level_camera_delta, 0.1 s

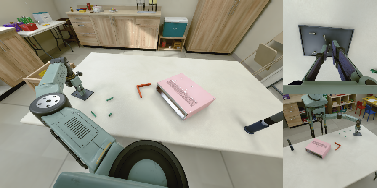R -468 544 495, 1 100 0, 94 0 -34, 13. Base. Camera 575, 0 75 66, 100 0 0

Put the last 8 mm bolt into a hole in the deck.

R500509499500500500499 B500500500
